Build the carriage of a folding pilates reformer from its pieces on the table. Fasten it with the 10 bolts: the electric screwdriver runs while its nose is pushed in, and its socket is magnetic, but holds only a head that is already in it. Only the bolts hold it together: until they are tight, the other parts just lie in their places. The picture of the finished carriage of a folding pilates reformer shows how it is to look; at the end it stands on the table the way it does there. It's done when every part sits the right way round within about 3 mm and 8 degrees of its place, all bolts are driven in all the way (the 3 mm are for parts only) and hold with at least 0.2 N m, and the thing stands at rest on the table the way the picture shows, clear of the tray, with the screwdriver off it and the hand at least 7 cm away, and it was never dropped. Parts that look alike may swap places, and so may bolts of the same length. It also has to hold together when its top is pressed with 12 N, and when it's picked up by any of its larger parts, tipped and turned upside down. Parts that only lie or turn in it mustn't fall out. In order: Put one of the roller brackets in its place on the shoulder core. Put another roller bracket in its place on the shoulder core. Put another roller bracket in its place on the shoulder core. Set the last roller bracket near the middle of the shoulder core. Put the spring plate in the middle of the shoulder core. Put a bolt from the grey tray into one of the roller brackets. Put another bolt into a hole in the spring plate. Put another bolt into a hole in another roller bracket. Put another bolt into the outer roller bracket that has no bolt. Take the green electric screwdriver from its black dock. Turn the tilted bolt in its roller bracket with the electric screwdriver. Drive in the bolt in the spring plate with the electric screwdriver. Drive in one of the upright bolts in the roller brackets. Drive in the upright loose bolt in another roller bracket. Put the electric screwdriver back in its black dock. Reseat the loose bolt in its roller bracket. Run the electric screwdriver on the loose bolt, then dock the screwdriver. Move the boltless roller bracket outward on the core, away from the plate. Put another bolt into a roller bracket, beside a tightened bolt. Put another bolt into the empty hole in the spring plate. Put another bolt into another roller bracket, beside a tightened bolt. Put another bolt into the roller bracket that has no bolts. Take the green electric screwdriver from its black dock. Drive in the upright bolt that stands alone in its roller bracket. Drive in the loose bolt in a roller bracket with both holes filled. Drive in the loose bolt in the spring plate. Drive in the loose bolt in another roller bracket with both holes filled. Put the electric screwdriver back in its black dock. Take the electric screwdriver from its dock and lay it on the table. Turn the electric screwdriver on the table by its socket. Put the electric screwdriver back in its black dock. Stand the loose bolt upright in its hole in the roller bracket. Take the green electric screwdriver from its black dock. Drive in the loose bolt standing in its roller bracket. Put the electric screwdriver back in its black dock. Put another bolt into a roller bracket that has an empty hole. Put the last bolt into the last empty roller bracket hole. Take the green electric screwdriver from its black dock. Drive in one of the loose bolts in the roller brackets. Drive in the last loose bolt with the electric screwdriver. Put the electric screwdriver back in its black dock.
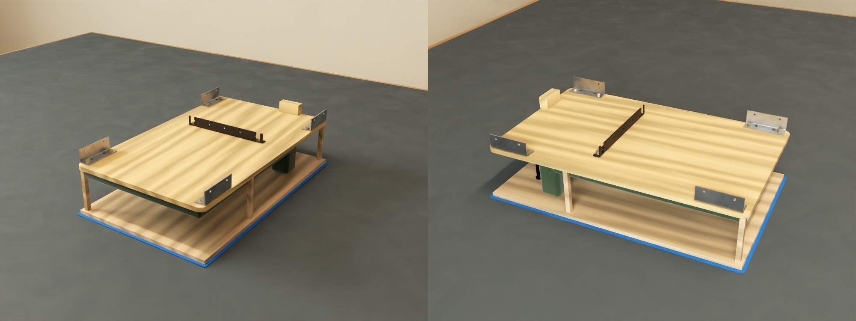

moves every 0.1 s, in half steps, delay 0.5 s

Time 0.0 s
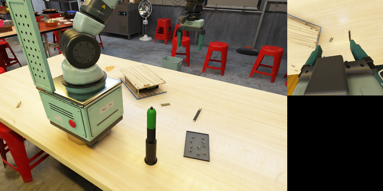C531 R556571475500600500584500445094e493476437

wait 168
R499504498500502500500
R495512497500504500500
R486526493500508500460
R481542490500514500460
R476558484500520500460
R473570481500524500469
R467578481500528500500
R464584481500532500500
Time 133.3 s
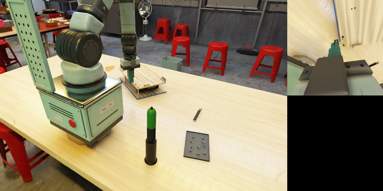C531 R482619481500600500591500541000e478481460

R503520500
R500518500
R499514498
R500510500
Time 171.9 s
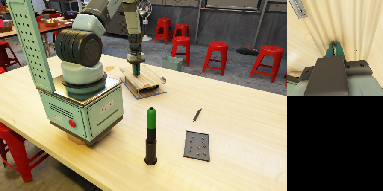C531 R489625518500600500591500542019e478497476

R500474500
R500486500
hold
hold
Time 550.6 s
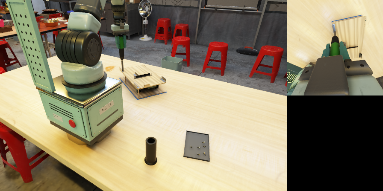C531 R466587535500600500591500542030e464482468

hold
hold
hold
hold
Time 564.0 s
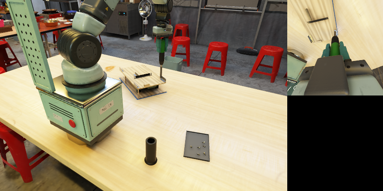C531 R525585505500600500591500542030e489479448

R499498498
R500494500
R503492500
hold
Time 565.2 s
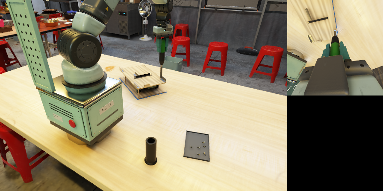C531 R526584504500600500591500542030e489479448

hold
hold
hold
hold
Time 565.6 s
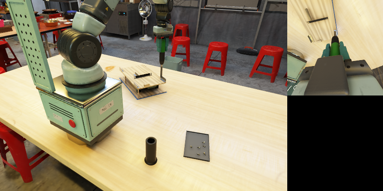C531 R526584505500600500591500542030e489479448

hold
hold
hold
hold
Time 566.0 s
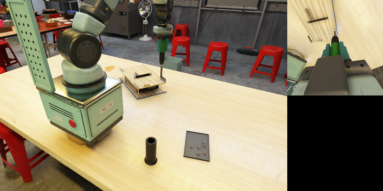C531 R526584505500600500591500542030e489479448

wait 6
R501502502
R503506503
R501510502
R500512500
R500516500
hold
hold
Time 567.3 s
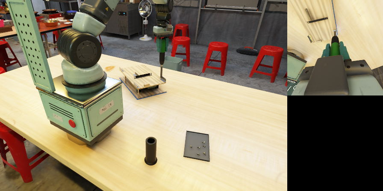C531 R526585505500600500591500542030e489479449

hold
hold
hold
hold
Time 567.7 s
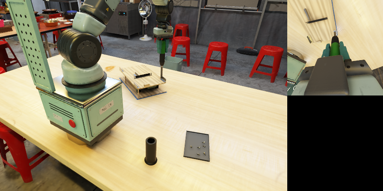C531 R526586505500600499591500542030e490480449

hold
hold
hold
R500508500
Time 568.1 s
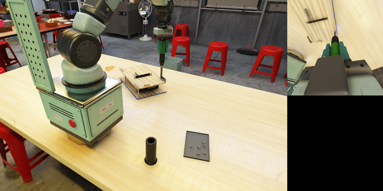C531 R526586505500600500591500542030e490480449

hold
hold
hold
R502508499
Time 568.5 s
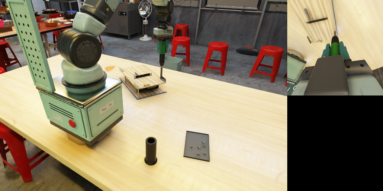C531 R526586505500600500591500542030e490480449

hold
hold
hold
R500508500
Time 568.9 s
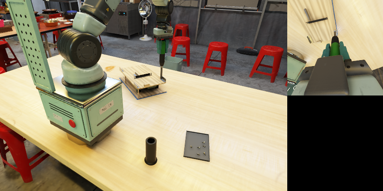C531 R526586505500600499591500542030e490480449

hold
hold
hold
R499508498
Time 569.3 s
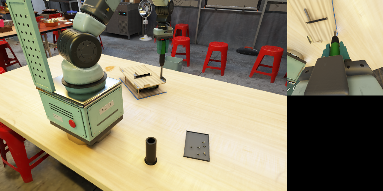C531 R526587505500600500591501542030e490481449

hold
hold
R502508499
hold
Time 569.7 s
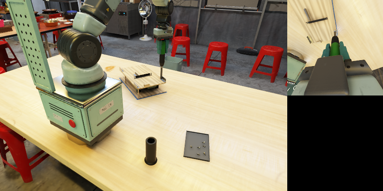C531 R526587505500600500591501542030e490481449

hold
hold
R500508500
hold
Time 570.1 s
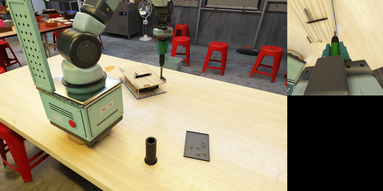C531 R526587505500600500591500542030e490481449

hold
hold
hold
hold
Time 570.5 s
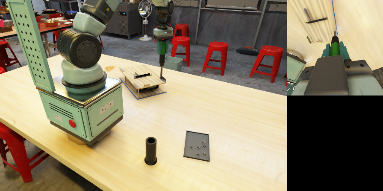C531 R526587505500600500591500542030e490481449

hold
hold
hold
hold
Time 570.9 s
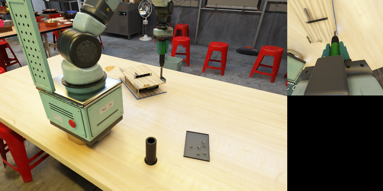C531 R526587505500600500591500542030e490481450

hold
hold
hold
hold
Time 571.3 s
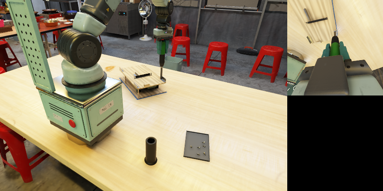C531 R526587505500600500591500542030e490481450

hold
hold
hold
hold
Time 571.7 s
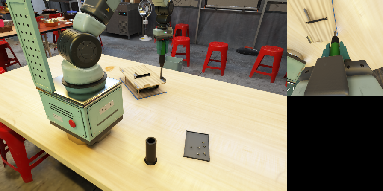C531 R526587505500600500591500542030e490481450

hold
hold
hold
hold
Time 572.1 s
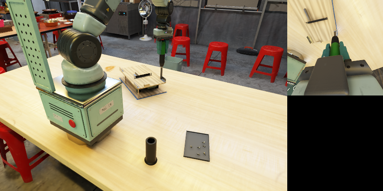C531 R526587505500600500591500542030e490481450

hold
hold
hold
hold
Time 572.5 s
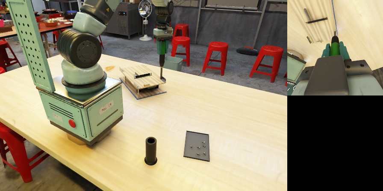C531 R526587505500600500591500542030e490481450

hold
hold
hold
hold
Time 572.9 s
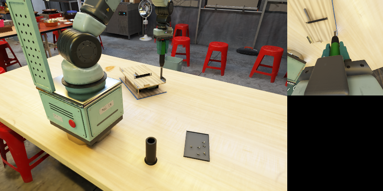C531 R526587505500600500591500542030e490481450

hold
hold
hold
hold
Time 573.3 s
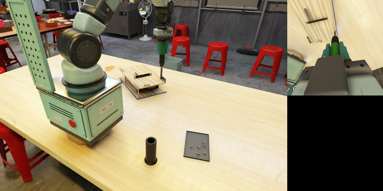C531 R526587505500600500591500542030e490481450

hold
hold
hold
hold
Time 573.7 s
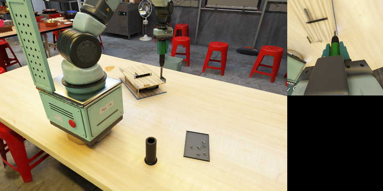C531 R526587505500600500591500542030e490481450

hold
hold
hold
hold
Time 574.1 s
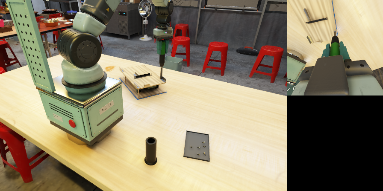C531 R526587505500600500591500542030e490481450

hold
hold
hold
hold
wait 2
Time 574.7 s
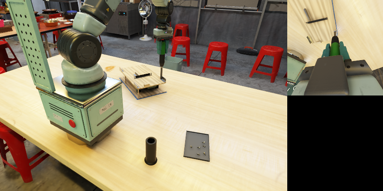C531 R526587505500600500591500542030e490481450

hold
hold
hold
hold
